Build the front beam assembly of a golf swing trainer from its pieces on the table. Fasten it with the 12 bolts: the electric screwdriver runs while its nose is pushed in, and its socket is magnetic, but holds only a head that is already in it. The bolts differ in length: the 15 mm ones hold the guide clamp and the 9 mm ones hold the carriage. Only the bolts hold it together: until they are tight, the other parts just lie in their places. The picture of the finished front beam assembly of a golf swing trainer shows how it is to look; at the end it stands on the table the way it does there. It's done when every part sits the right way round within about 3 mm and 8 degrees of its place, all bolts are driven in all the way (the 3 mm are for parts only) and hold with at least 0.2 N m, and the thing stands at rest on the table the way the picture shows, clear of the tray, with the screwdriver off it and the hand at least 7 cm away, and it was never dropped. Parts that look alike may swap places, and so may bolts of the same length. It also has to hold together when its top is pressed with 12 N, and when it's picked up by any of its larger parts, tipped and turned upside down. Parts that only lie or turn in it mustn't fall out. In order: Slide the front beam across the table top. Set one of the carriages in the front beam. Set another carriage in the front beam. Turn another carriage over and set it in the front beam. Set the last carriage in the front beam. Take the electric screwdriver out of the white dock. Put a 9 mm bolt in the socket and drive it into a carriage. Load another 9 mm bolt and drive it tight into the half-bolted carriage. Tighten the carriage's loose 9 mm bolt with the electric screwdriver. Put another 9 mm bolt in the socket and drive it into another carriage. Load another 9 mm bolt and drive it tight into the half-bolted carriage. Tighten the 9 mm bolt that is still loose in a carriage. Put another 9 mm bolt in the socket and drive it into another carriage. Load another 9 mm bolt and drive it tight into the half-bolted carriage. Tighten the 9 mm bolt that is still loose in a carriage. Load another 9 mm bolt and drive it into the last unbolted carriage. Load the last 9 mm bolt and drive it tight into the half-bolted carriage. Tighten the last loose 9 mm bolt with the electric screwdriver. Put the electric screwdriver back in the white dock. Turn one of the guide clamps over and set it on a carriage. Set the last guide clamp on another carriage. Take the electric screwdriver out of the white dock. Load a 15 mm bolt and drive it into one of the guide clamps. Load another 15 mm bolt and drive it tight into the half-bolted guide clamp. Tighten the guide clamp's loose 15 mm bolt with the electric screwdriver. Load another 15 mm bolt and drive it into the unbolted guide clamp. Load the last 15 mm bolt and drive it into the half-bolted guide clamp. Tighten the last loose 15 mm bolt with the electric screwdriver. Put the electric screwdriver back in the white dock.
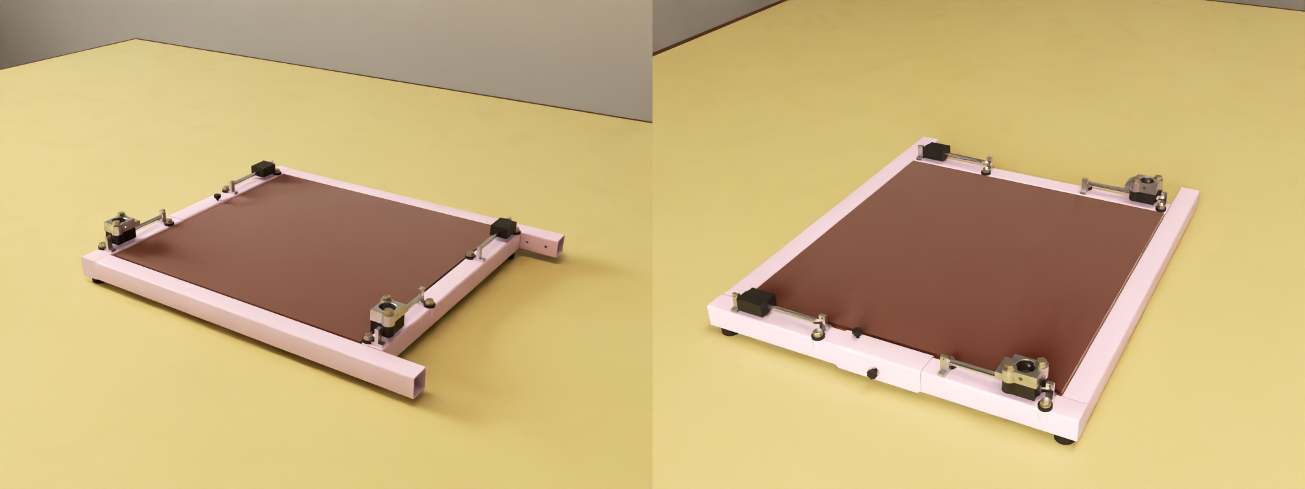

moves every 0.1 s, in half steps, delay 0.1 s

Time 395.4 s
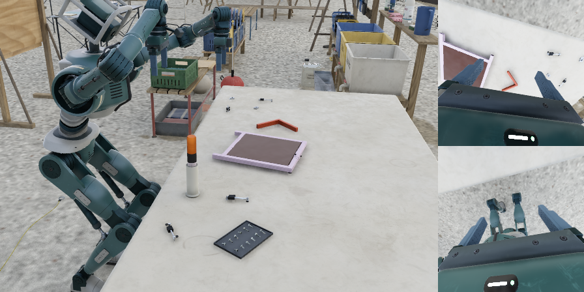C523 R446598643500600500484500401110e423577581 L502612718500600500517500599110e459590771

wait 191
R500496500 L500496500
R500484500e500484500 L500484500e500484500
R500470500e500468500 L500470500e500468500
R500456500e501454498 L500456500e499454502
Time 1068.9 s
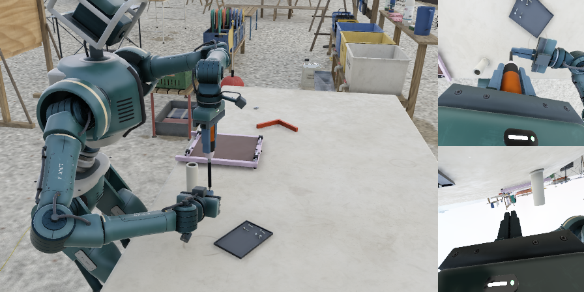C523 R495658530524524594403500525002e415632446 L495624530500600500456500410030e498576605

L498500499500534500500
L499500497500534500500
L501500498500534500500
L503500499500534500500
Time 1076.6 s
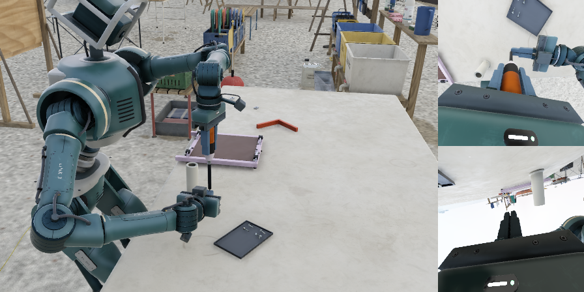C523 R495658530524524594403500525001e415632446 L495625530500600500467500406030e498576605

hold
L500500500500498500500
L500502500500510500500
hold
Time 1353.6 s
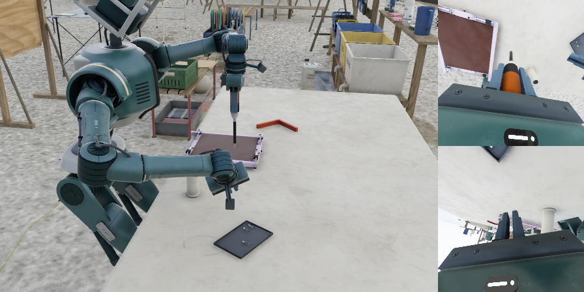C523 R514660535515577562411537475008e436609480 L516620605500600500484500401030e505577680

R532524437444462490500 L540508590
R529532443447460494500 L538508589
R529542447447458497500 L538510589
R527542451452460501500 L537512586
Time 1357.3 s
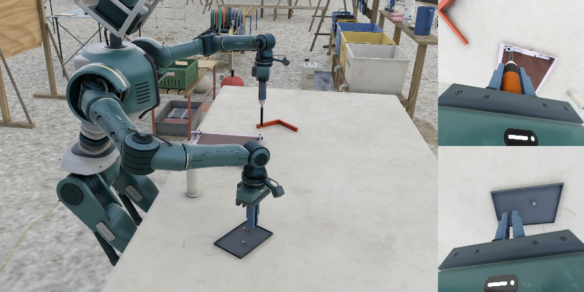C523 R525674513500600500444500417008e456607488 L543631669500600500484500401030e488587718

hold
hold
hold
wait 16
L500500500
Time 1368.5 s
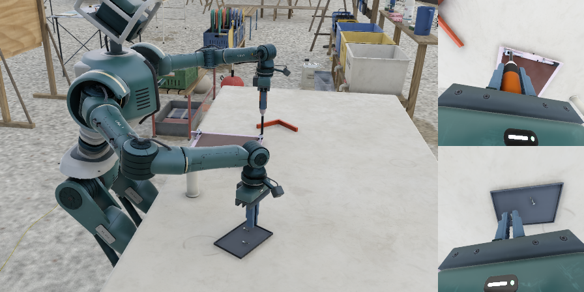C523 R525674513501600500444500417008e455611488 L544641669499600500485500401030e489602717

hold
hold
hold
hold
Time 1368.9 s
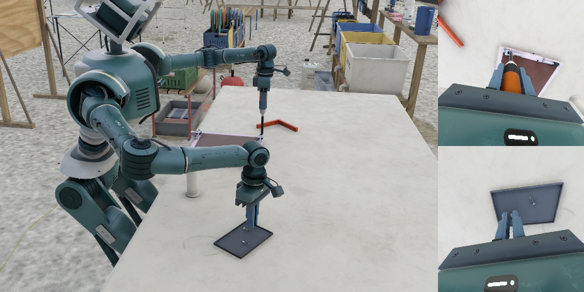C523 R525674513501600500444500417008e455611488 L544641669499600500485500401030e489602717

hold
L503502499
L503498499
hold
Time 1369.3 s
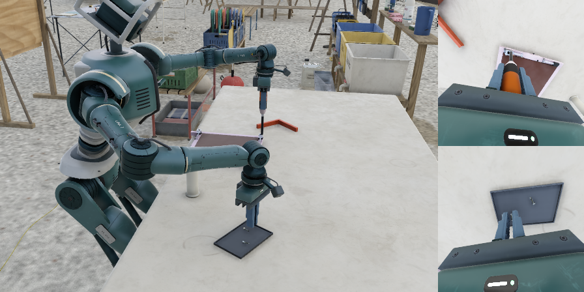C523 R525674513501600500444500417008e455611488 L544640669499600500485500401030e489602717

hold
hold
hold
hold
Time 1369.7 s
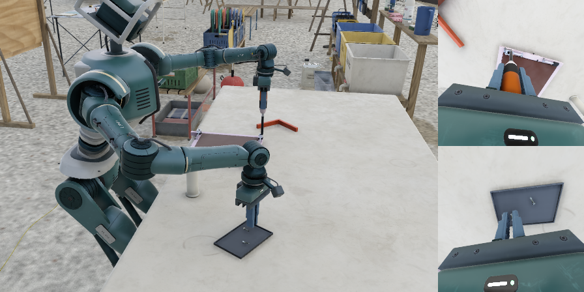C523 R525674513501600500444500417008e455611488 L545640669499600501485500401030e489602717

hold
hold
hold
hold
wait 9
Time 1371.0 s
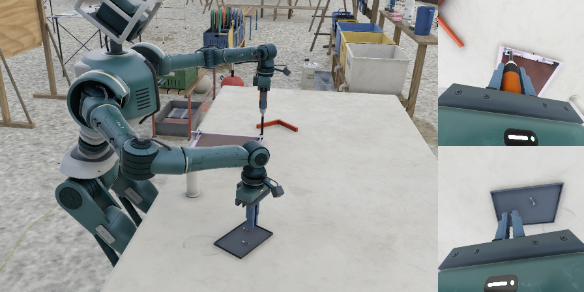C523 R525674513500600500444500417008e455611488 L545640669499600501485500401030e489602717

hold
hold
hold
hold
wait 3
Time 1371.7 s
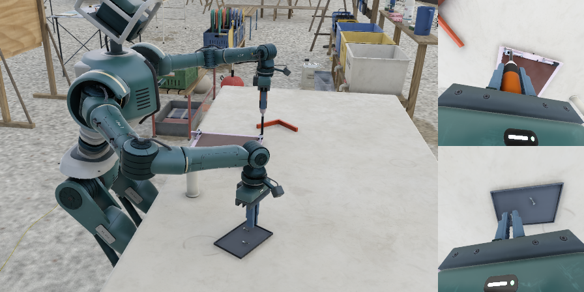C523 R525674513500600500444500417008e455611488 L545640669499600501485500401030e489602717

hold
hold
hold
hold
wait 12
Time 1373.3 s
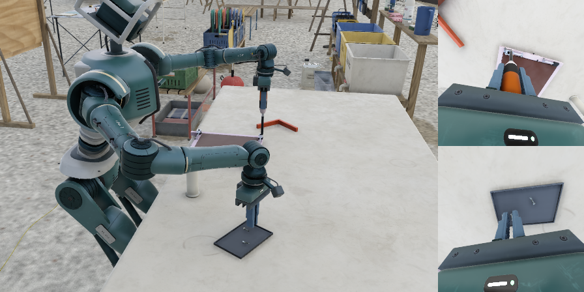C523 R525674513500600500444500417008e455611488 L545640669499600501485500401030e489602717

hold
hold
hold
hold
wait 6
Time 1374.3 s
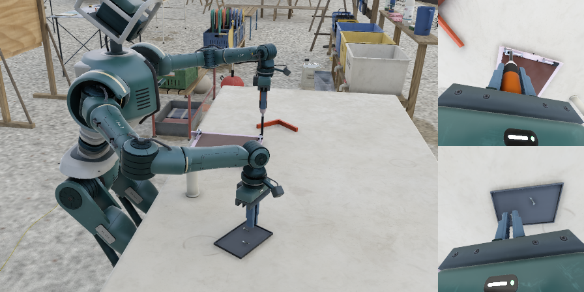C523 R525674513500600500444500417008e455611488 L545640669499600500485500401030e489602717

hold
hold
hold
hold
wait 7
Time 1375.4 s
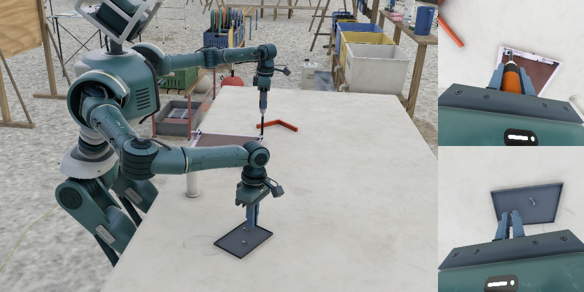C523 R525674513500600500444500417008e455611488 L545640669499600501485500401030e489602717

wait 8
R500502500
R499504502 L502500501
R495508504500502500500 L502496501499498497500
R492514507 L502492501499496497500
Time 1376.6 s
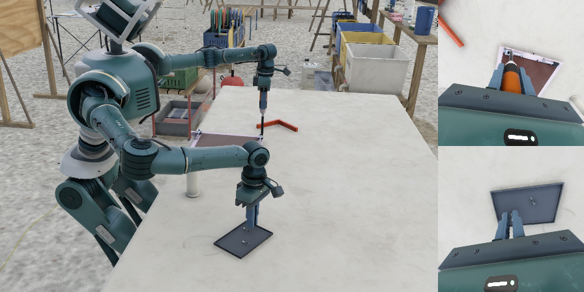C523 R525674513500600500444500417008e455611488 L545640669499600500485500401030e489602717

R490518506500502500500 L500482500501494498500
R493520505500502500500 L498470499501494498500
R495520504500502500500 L496466498
R496518503 L499470497500498500500
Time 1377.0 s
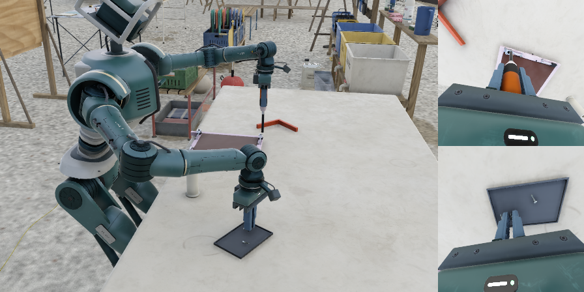C523 R523678514500600500443500418008e454612487 L544636669500600500489500401030e490600716

R497512501 L501476498
R500508500 L498486499e500484500
R500506500 L498494499
L500498500
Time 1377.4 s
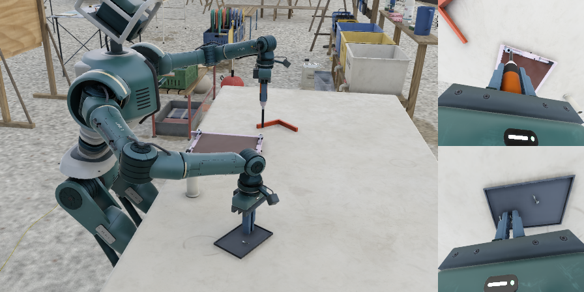C523 R523680515500600500442500418008e454612488 L544632669500600500490500401030e490597716

hold
hold
R500502500500500500492
hold
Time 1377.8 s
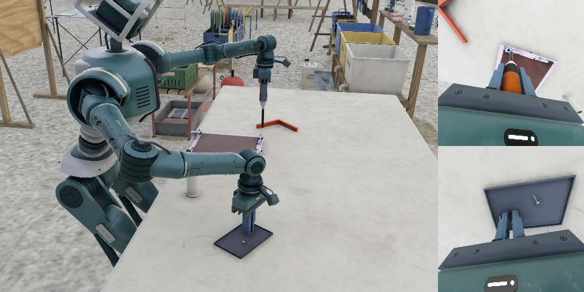C523 R523681515500600500442500418008e454612488 L544632669500600500490500401030e490598716

hold
L500498500
hold
hold
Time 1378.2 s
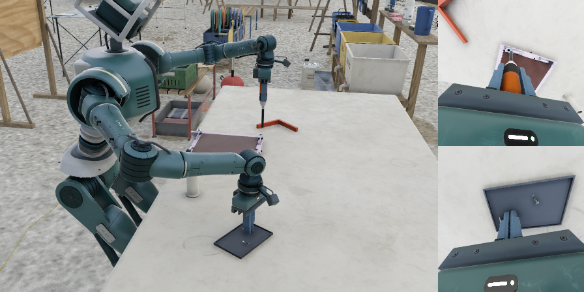C523 R523681515500600500442500418002e454612488 L544632669500600500490500401030e490598716

R499502502
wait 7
R500498500 L498494495
R499492502501502498500 L496486486e505488496
R497478510508508498500 L490472472e507472490
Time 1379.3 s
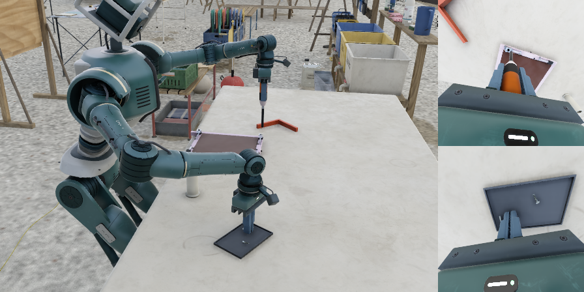C523 R523680515501600500442501418002e454612488 L544631668500600500490500400030e490597716

R492466519517516498500e483494489 L484462457500502500500e510458485
R489458537531524497500 L478456445e513454480
R483452552542534498500 L472450437e513454475
R481440565553542499500 L467448427e513444471
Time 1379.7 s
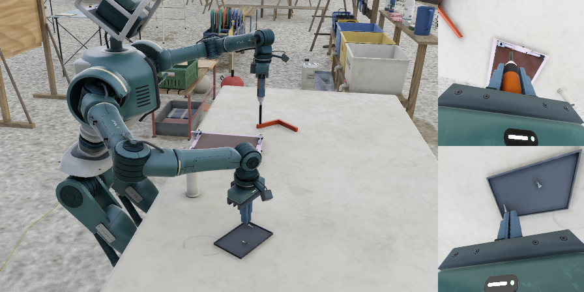C523 R520670524506597525426521436002e449610484 L539621655500600500489500401030e493587712

R477442572558544502500 L461460424500502500500
R475452571560542507500 L463474421e518470462
R472462573561540510500 L463486416
R467474578562538515500 L463494416
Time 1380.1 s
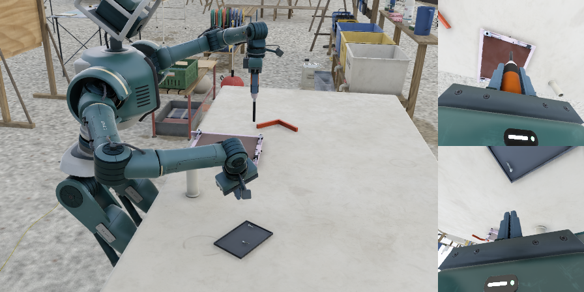C523 R515661538513581557412536469002e438611480 L532616640500600501489501401030e497580703

R464482583565534519500 L462500416
R462488582566532522500 L462500416500502500500
R463490580566528525500 L461498417
R465492574565522526500 L461496417
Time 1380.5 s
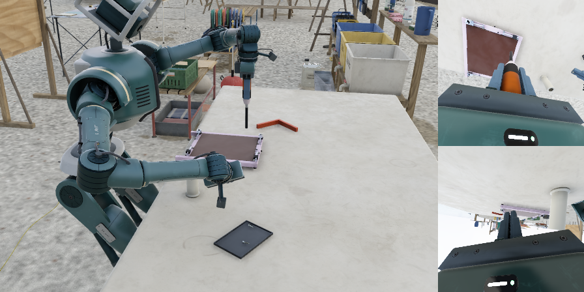C523 R508657555520549585404526507002e430616479 L523616622500600501488501401030e502578691

R467494569561518526500 L460498415497502501500
R474496556549514522500 L463502412
R482502542536508517500e495530509 L465504413e509486425
R490504527524504511500 L464502415
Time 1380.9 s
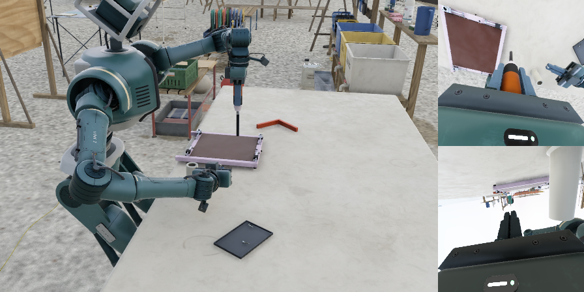C523 R502657568523517596403502523002e426624481 L514617601500600500487500401030e505576676

R494504511512502507500 L463496416500502500500
L462496416
L462498416
L465500417
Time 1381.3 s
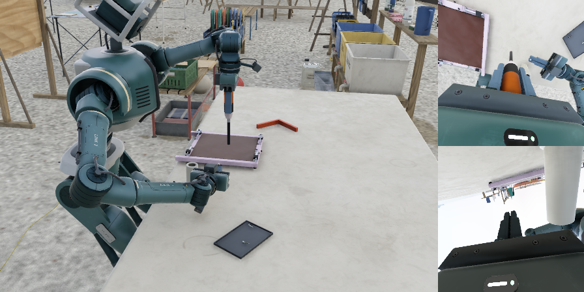C523 R501657569524515596403499524002e426626481 L507616585500600501486501401030e505573659

L466502420
L474506434498502499500
L482510449
L491516470
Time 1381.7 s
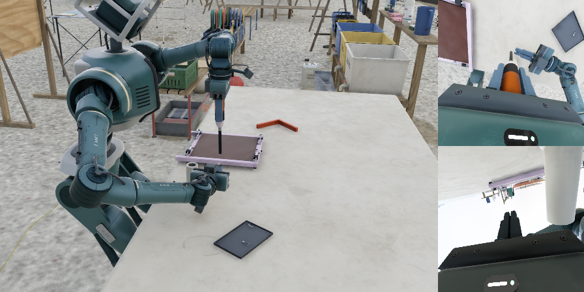C523 R501657569524515596403499524002e426626481 L501618570500600500485500401030e502573645

L498518487
L502514496
L502510501
hold
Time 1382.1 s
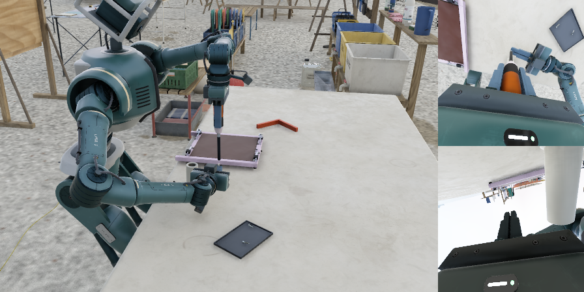C523 R501657569524515596403499524002e426625481 L501621569500600500485500401030e502575643

hold
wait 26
L500500500
L500510500
L498520499
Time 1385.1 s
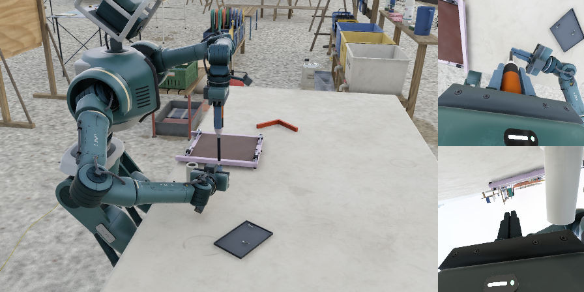C523 R501657569524515596403500524002e426625481 L501622569500600500485500401030e502575643

L500512500
L500498500
L500494500500512500500
L500498500500526500500
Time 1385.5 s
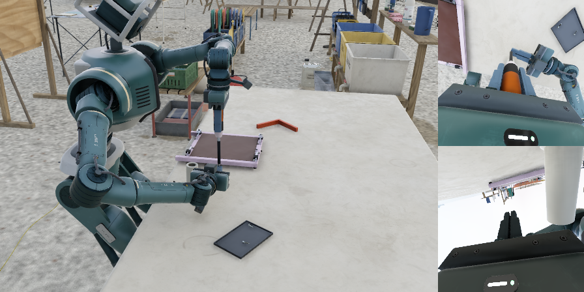C523 R501657569524515596403500524002e426625481 L501624569500600500484500401030e503576643

L502502501500532500500
L501502503500534500500
L499500502500534500500
L497498501500534500500
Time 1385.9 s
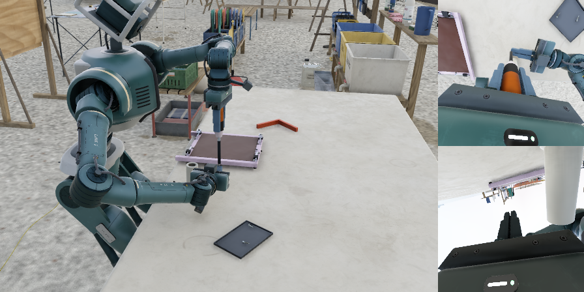C523 R501657569524515596403499524002e426626481 L501624569500600500461500408030e503577644

L497500501500534500500
L498502499500534500500
L501502498500534500500
L502500496500534500500
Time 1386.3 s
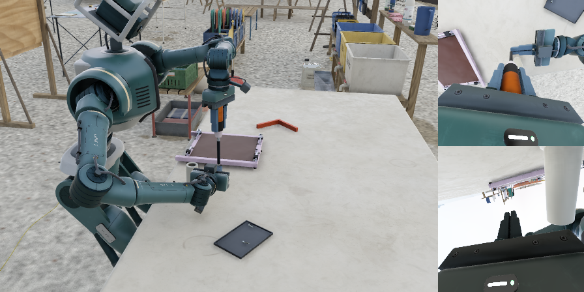C523 R501658569524515596403499524002e426625481 L501625569500600500439500421030e503578643

L503500499500534500500
R500498500 L504502502500534500500
L503502504500534500500
L502500505501534498500
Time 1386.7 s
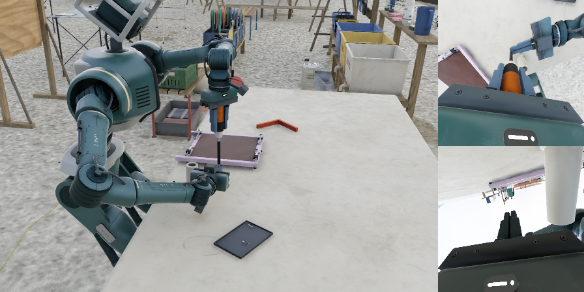C523 R501658569524515596403499524002e426625481 L502625569499600500421500439030e503579643

L500500504501534498500
L498502504501534498500
L497502501501534498500
L497500501503532499500
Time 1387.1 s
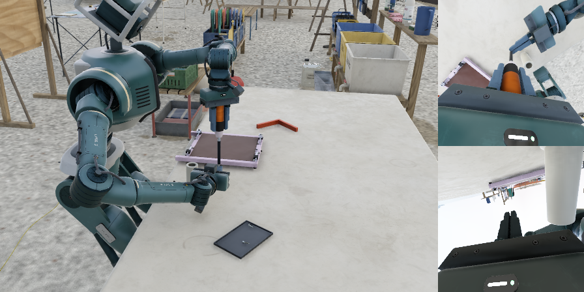C523 R501658569524515596403499524002e426625481 L501625569500600499408500461030e504580644

L500500500502522501500
L503502499502508501500
L502500501502480501500
L500500500501452498500
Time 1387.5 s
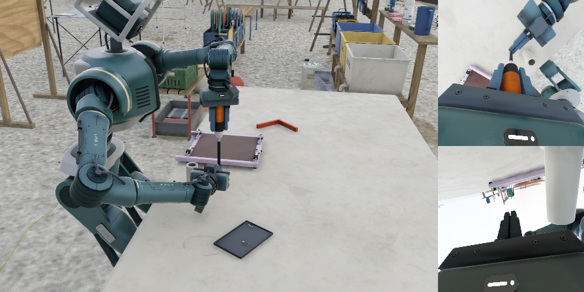C523 R501657569524515596403500524002e426625481 L502625569500600500404500472030e504580644

L498500499501436498500
L500500500500434500500
L500500500500434500500
L500500500500434500500
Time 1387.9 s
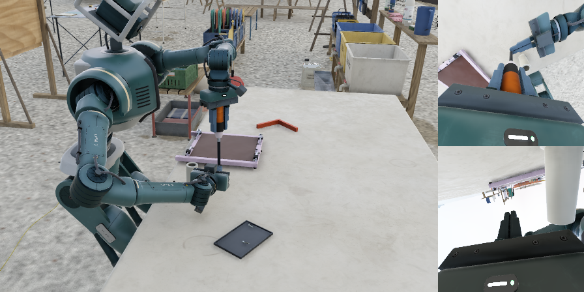C523 R501657569524515596403500524001e426625481 L501625569500600500426500432030e503579644

L499500497503434499500
L499502497503436499500
L498500499500436500500
L500500500500436500500
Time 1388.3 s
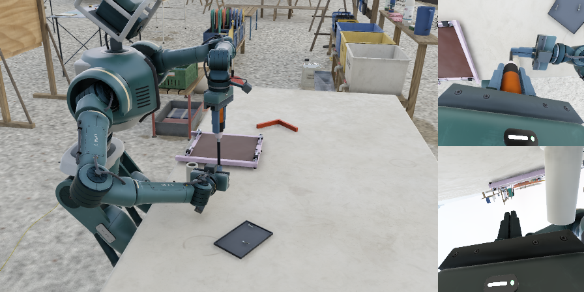C523 R501658569524515596403500524002e426625481 L501625569500600501467500406030e503577643

L500500500500462500500
L500502500500496500500
hold
L500500500500504500500
